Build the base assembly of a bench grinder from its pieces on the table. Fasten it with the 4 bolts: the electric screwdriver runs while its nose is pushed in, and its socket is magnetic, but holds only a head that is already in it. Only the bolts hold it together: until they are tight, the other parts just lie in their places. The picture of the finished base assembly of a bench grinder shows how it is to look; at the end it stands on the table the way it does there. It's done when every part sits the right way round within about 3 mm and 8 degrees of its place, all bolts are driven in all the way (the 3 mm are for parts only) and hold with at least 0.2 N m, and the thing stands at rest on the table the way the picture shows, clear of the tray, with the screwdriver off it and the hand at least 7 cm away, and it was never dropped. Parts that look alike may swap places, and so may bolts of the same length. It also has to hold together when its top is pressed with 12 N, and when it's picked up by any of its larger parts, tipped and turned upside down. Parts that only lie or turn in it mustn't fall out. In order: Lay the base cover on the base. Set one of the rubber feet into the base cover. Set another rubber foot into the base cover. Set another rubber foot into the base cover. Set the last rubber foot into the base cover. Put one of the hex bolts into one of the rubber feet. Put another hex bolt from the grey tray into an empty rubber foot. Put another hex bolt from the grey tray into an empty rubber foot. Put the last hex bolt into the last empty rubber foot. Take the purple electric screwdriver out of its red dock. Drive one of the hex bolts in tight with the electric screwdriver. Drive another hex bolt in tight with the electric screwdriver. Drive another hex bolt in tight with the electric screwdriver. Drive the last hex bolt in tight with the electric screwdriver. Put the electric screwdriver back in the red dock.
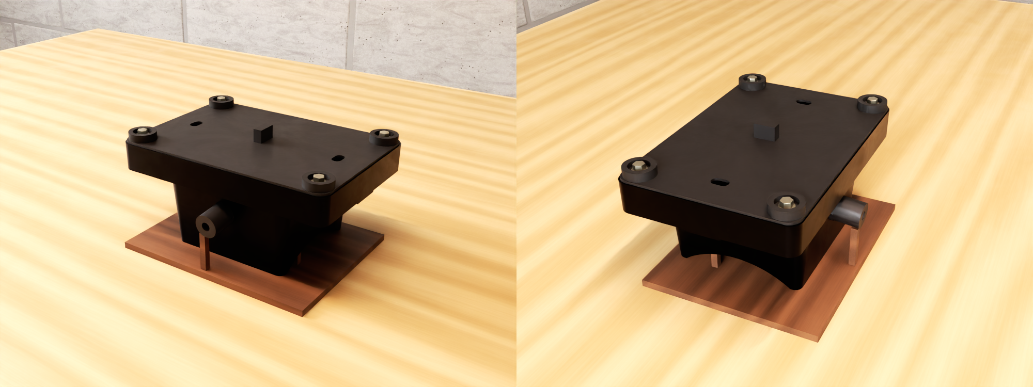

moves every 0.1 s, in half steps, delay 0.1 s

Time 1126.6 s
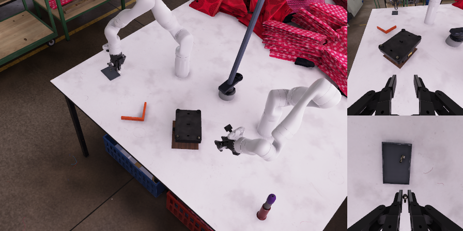C552 R426876641498600505571498571011e473736623 L569844489457567560581500559037e654740475

R537484469492466512500
R539484470492466512500
R539484470490464511500
R540484468490464511500
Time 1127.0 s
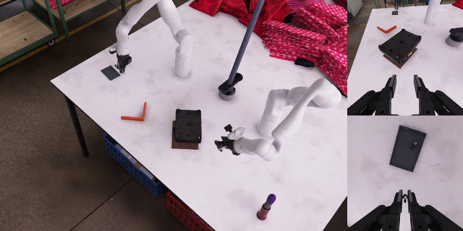C552 R434872635489599497550508586011e484728631 L569844489457567560581500559037e654740475

R540484468488466510500
R540484468487466509500
R539484470488464507500
R539482470486464506500
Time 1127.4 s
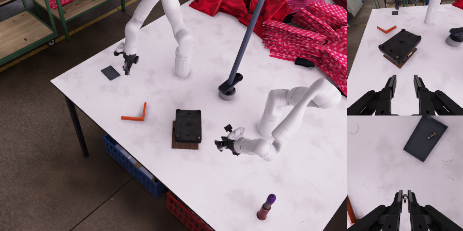C552 R442869628484598486526518595011e492723641 L569844489456567560581500559037e654740475

R540484468486464506500e520490563
R541484466484464506500
R543484467485464504500e514496558
R540482468483466503500
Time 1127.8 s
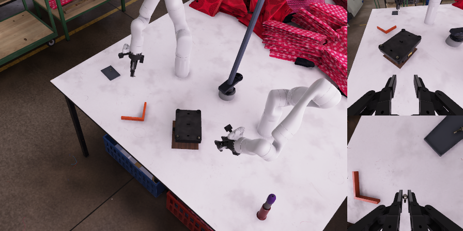C552 R451866622485595473500527596011e496720653 L569844489456567560581500559037e654740475

R543482467484466501500e504500551
R543484467484464501500
R543484467485464499500
R542484469483464498500
